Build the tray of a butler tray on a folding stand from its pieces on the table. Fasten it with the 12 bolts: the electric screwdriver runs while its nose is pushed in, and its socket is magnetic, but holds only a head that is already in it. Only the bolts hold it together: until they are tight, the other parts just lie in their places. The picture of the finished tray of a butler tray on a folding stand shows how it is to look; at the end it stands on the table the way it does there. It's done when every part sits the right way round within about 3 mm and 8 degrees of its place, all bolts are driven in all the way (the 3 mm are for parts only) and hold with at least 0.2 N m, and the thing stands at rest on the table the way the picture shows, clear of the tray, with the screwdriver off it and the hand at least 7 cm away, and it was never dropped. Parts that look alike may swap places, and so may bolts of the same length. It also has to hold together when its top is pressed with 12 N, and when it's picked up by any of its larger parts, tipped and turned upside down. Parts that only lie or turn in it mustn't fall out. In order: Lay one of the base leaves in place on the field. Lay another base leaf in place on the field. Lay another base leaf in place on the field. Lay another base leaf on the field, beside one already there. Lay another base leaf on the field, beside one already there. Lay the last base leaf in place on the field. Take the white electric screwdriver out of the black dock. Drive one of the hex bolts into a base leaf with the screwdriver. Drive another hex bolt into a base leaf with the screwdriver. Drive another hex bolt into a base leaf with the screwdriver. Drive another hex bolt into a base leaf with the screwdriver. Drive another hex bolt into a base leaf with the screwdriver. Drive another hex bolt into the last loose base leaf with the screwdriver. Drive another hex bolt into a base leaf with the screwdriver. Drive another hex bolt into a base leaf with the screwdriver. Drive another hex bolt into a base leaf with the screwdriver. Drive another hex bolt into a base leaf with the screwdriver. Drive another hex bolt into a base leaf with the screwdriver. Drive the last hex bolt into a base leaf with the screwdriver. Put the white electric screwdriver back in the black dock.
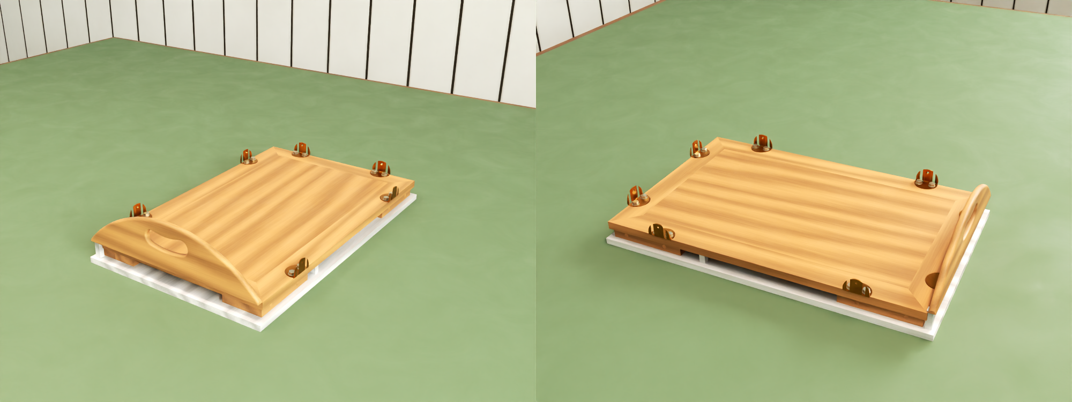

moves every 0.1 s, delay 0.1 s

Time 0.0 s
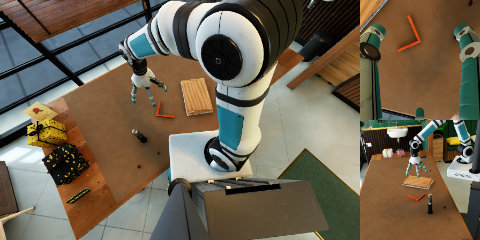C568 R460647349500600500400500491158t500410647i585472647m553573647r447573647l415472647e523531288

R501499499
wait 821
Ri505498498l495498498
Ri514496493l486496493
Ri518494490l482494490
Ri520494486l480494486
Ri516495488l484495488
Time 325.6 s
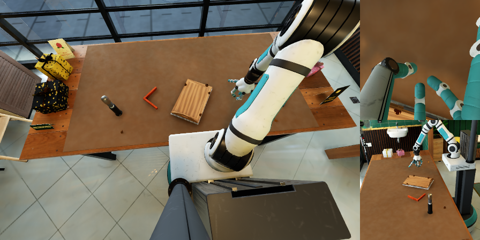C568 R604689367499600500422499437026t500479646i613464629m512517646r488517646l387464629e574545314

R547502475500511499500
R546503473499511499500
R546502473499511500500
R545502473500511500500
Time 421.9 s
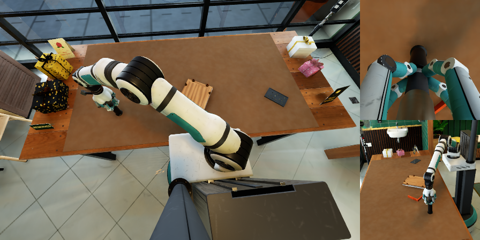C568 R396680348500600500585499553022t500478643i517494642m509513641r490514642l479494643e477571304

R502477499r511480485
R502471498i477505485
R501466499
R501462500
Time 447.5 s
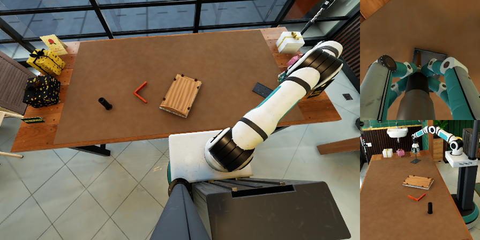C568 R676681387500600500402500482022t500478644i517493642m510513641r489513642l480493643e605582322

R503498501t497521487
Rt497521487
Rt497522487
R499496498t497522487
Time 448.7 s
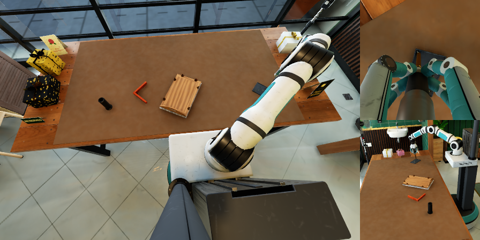C568 R670679391521596484406516470022t500478644i517493642m510513641r489513642l480492643e595579330

R476507507488490482500t497521487
R477509505488488481500t497521487
R478510502488486482500t497521487
R479510499490485483500t497521487
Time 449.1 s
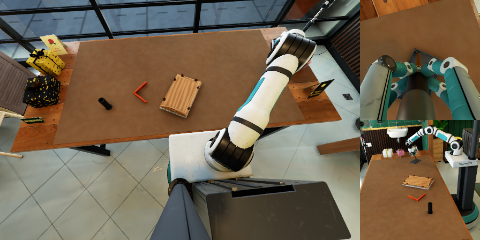C568 R662683394549583472419532451022t500478644i517493642m510513641r489513642l480493643e585578336

R480511496491484484500t497522487
R481511494492484485500t497521487
R483511491493483487500t497521487
R486509488494482488500t497521487i477502484
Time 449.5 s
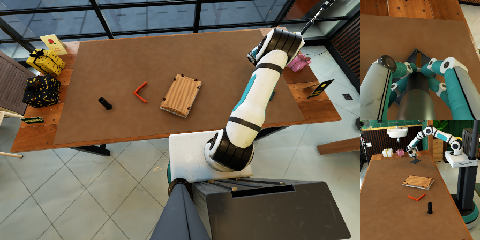C568 R655688392573565477442540429021t500478644i517493642m510513641r489513642l480493643e577576339

R489507485496481490500t497521487
R491505484497481492500t497521487
R493503483499481494500t497521487r510481486
R496502483500481497500t497521487
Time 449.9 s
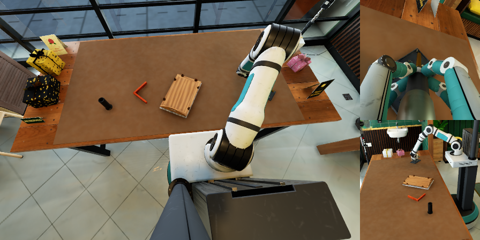C568 R650691387585552497471542414021t500478644i517493642m510513641r489513642l480493643e575571337

R498500486501485499500t497521487
R499499493501492499500t497521487
Rt497521487
R500498500500500500500t497521487
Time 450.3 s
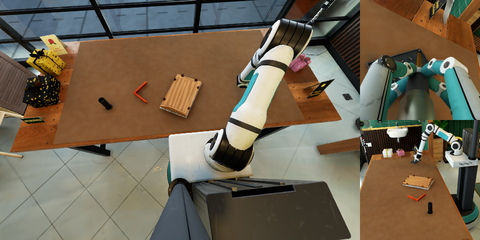C568 R650691383586550513488544411021t500478644i517493642m510513641r489513642l480493643e577568335

Rt497521487
Rt497521487
Rt497521487
Rt497521487
Rt497521487
Rt497521487
Rt497521487
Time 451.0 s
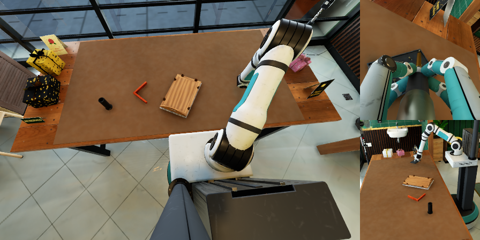C568 R650691383586550512488543411021t500478644i517493642m510513641r489513642l480493643e577568335

Rt497521487
Rt497521487
Rt497521487
Rt497521487
Rt497521487
Rt497521487
Rt497521487
Rt497521487
Rt497521487
Rt497521487r510480485
Rt497521487
Rt497521487
Rt497521487
Rt497521487
Rt497521487
Rt497521487
Rt497521487
Rt497521487
Rt497521487
Rt497521487
Rt497521487
Rt497521487
Rt497521487
Rt497521487
Rt497521487
R500500499t497521487
R502504499t497521487
R504506499t497521487l530504480
R503506499t497521487
R501503500t497521487l531504479
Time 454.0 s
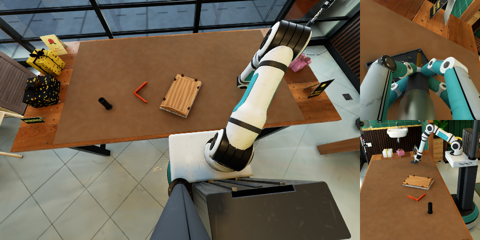C568 R651694383586550512487543411021t500478644i517493642m510513641r489513642l480493643e578570336

Rt497521487
R499500499500500501500t497521487
Rt497521487l530504480
Rt497520488
Rt497520488m490487489
Rt497521488l531504479
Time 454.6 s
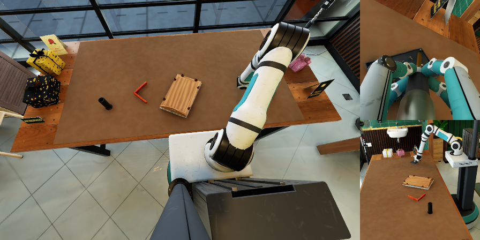C568 R651694383586550513488544411021t500478644i517493642m510513641r489513642l480493643e578571336

Rt497521488
Rt497520488
Rt497520488l530504480
Rt497521488
Rt497521487
Rt497521488l531504479
Rt497520488
Rt497520488
Rt497521488l530504480
Rt497521488
Rt497521488
Rt497521488l531504479
Rt497521488
Rt497521488
Rt497521488l530504480
Rt497521488
Rt497521488
Rt497521488l531504479
Rt497521488
Rt497520488
Rt497520488l530504480
Rt497521488
Rt497521487
R500498500500501501500t497521488i477503484
R501497503500504501500t497521488
R503495507500507501500t497521488
R503496506500505501500t497521488
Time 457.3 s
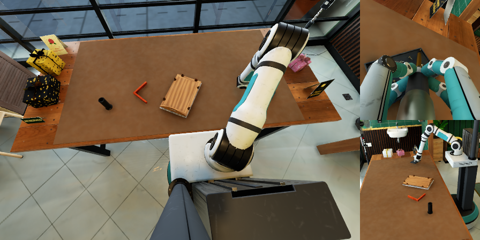C568 R652694384586550509484544411021t500478644i517493642m510513641r489513642l480493643e578572337

R503498502t497521488
Rt497521487
Rt497521487
Rt497521487
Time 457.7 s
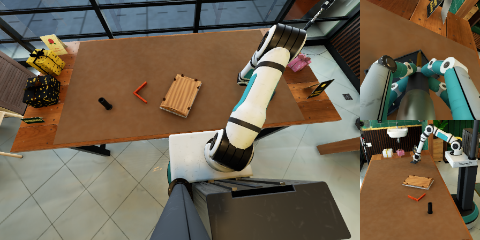C568 R653694385586551506481543412021t500478644i517493642m510513641r489513642l480493643e578573337

Rt497521488
Rt497521488
Rt497521487
Rt497521487r511480485
Rt497521487
Rt497521488
Rt497521488
Rt497521488
Rt497521487
Rt497521487
Rt497521487
R500499499t497521487
R502500499t497521487m490486488
R503501499t497520487
R503501499t497520488
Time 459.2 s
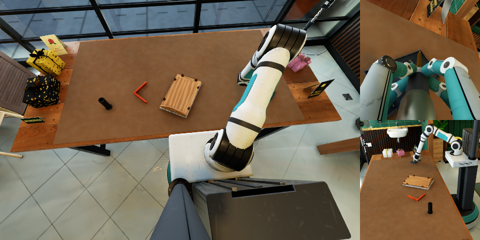C568 R654694386586550507481544412021t500478644i517493642m510513641r489513642l480493643e578573337

R502500499t497519488l531504479
R502500499t497520488
R502500499503502501500t497520488l530504480
R501501499511507501500t497520488
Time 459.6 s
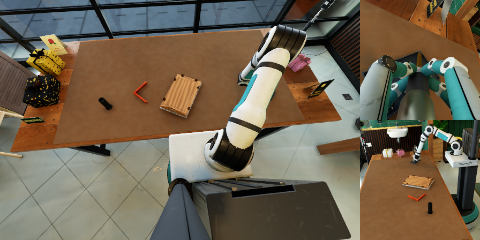C568 R654694386586550506480545413021t500478644i517493642m510513641r489513642l480493643e579574337

R501501499519511502500t497520488
R501501499522513503500t497520488
R501500499522513503500t497520488
R501501499522513502500t497520488
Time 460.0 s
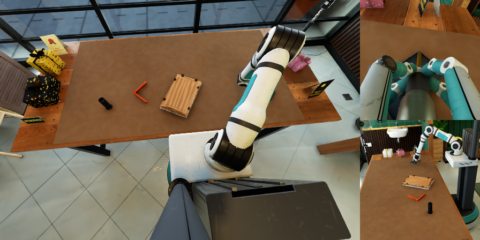C568 R654695386587550506466568435021t500478644i517493642m510513641r489513642l480493643e579574338

R501501500522513502500t497520488
R502500500522513503500t497520488
R502500499522513503500t497520488
R501500499523513502500t497520488
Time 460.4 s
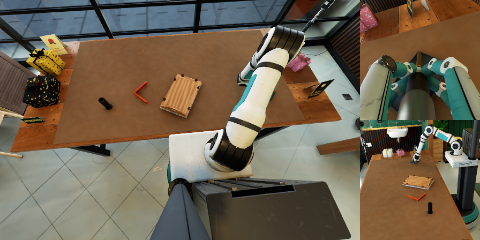C568 R654695386587549506454585473021t500478644i517493642m510513641r489513642l480493643e579574338

R501500500523513502500t497520488l529504481
R501500500522512502500t497520487l530504480
R501500499519511502500t497520488
R501500499511506502500t497520488
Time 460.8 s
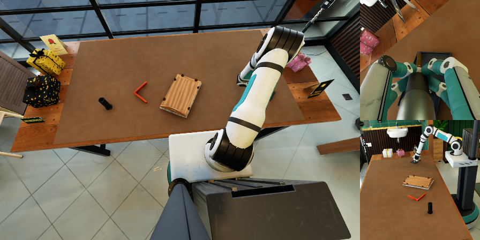C568 R654695386587548506451587504021t500478644i517493642m510513641r489513642l480493643e579575338

R501499499504502501500t497520488
R502498499t497519488
R502497500t497520487r510480484
R502496500t497520487
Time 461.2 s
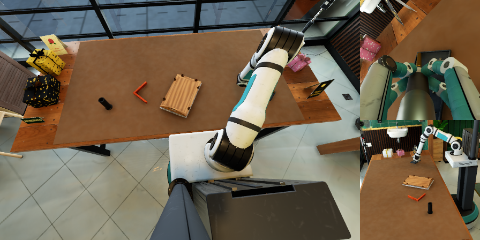C568 R654695386587549506451587507021t500478644i517493642m510513641r489513642l480493643e579575338

R501496500t497520488
R498495499t497520488
R494495499t497520488
R491496499t497520487
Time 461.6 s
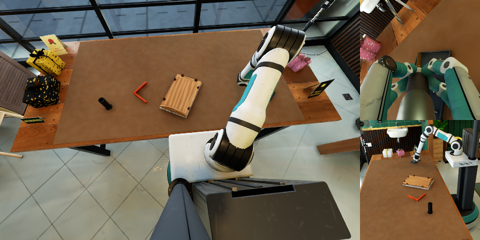C568 R653694386587549506451587508021t500478644i517493642m510513641r489514642l480493643e578573338

R490497499t497520487
R491497499t497520488
R493497499t497520488i477503483
Rt497520488
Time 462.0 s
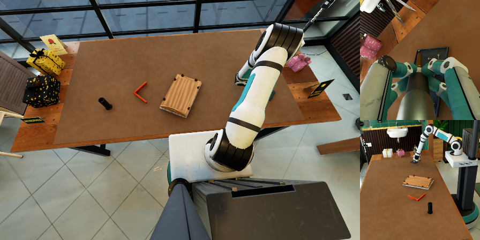C568 R650693386587549506451587507021t500478644i517493642m510513641r489514642l480493643e576572338

Rt497520488
Rt497520488
Rt497520488
Rt497520488
Rt497520488
Rt497520488
Rt497520488
Rt497520488
Rt497520488
Rt497520488
Rt497520488
Rt497520488
Rt497520488m489486488
Rt497520488
Rt497520488i477504484
Rt497520488
Rt497520488
Rt497520488
Rt497520488
Rt497520488
Rt497520488
Rt497520488r511479484
Rt497520488
Rt497520488
Rt497520489
Rt497520489
Rt497520488
Rt497520488
Rt497520488
Rt497520488
Rt497520488
Rt497520488
R500497501498501501500t497520488
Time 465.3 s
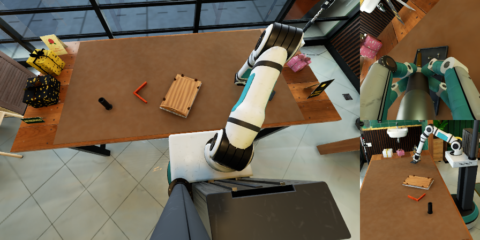C568 R650693386587549506451587508021t500478644i517493641m510513641r489514642l480493643e576572338

R501495505492502501500t497520488
R502492510486504503500t497520488
R503491513483505506500t497520488
R506490513482505510500t497520488
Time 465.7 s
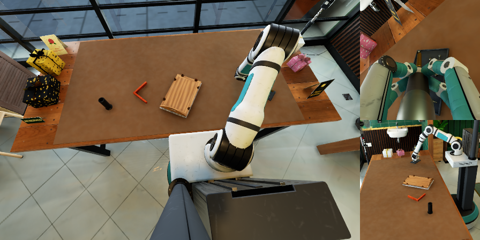C568 R651691389584553492447584495021t500478644i517493641m510513641r489514642l480493643e575574340

R510488511484505514500t497520488
R513485510487504517500t497520488
R514485508490502519500t497520488
R514485506493501520500t497520488
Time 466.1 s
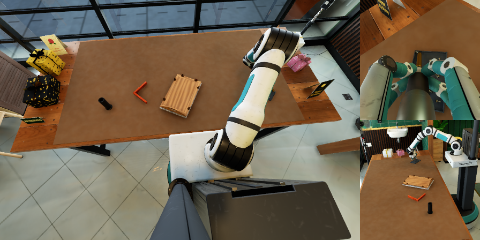C568 R655686393569568475427566483021t500478644i517493641m510513641r489514642l480493643e579577339

R515485503496499520500t497520488
R516486501498497520500t497520488
R517487499500496520500t497520488
R517487496502496519500t497520488
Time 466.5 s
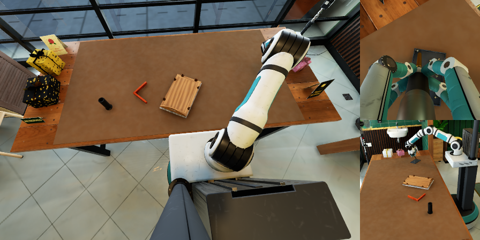C568 R662682394546585474411541478021t500478644i517493641m510513641r489513642l480493643e587578335

R516488493503495518500t497520488
R514489492505493517500t497520488
R514491492506493516500t497520488
R514491491507492515500t497520488
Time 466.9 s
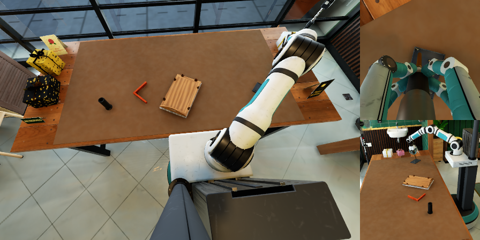C568 R668678392524596483406518472021t500478644i517493641m510513641r489513642l480493643e594577329

R514493490507492515500t497520488
R514494489508492514500t497520488
R513496488510492513500t497520488
R510497489509493510500t497520488
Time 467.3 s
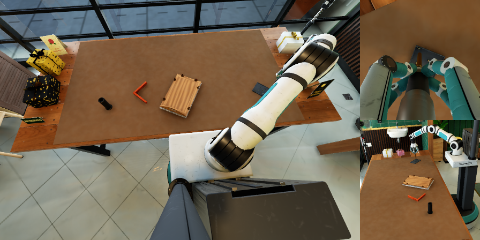C568 R673677388504600497408502461021t500478644i517493641m510513641r489513642l480493643e602579323

R505497493505496505500t497520488
Rt497520488
Rt497520488
Rt497520488
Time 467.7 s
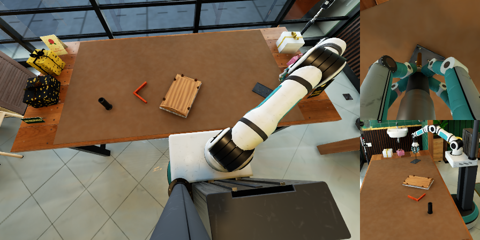C568 R674677387499600501409500458021t500478644i517493641m510513641r489513642l480493643e604579321

Rt497520488
Rt497520488
Rt497520488
Rt497520488l529505481
Rt497520488
Rt497520488l530505480
Rt497520488
Rt497520488
Rt497520488l529504481
Rt497520488
Rt497520488
Rt497520488
Rt497520488
Rt497520488
Rt497520488
Rt497520488m489485488
Rt497520488
Rt497520488
Rt497520487m489485487l529505480
Rt497520487
Rt497520488
Rt497520488
Rt497520488
Rt497520488r511479483
Rt497520488
Rt497520488
Rt497520488
Rt497520488
Rt497520488
Rt497520488
Rt497520488
Rt497520488
Rt497520488
Rt497520488
Rt497520488
R500498499t497520488
R502500498501505500500t497520488
R505502498501511500500t497520488
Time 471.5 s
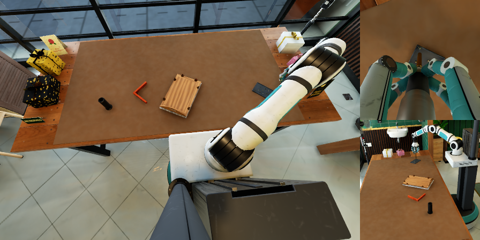C568 R675677387499600502408500461021t500478644i517493641m510513641r489514642l480493643e604579321

R506504498501512500500t497520488
R504506498500509500500t497520488
R501505498500505500500t497520488
R499502499t497520488
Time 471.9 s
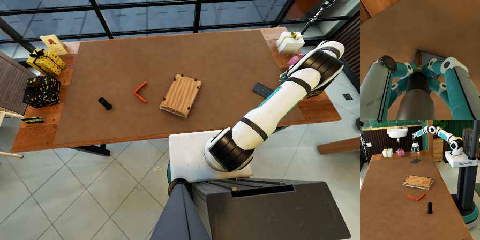C568 R677680387499600502404500474021t500478644i517493641m510513641r489514642l480493643e606582321

R499500500t497520488
Rt497520488
Rt497519488l530505480
R499499499500502499500t497519488
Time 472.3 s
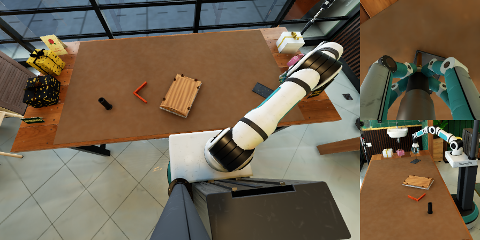C568 R677681387499600502404500474021t500478644i517493641m510513641r489514642l480493643e606583322

R498499499500510499500t497519488
R496499499501519500500t497519488l529504481
R496499500501524500500t497520488
R496499500500526500500t497520488
